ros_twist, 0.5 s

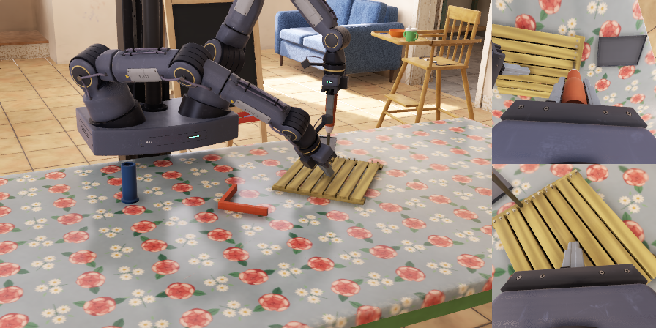R 443 376 791, -15 63 -76, 97 24 1, 0. L 301 461 922, -1 0 -100, -73 68 1, 34. Base. Camera 1851 -559 1446, -84 40 -36, 42 91 2

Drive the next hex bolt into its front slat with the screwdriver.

right_twist: {linear: {x: 0.000, y: 0.000, z: 0.000}, angular: {x: 0.00, y: 0.00, z: 0.00}}
right_gripper: {position: 0.000}
left_twist: {linear: {x: 0.000, y: 0.000, z: 0.000}, angular: {x: 0.00, y: 0.00, z: 0.00}}
left_gripper: {position: 0.000}
cmd_vel: {linear: {x: 0.000, y: 0.000}, angular: {z: 0.000}}
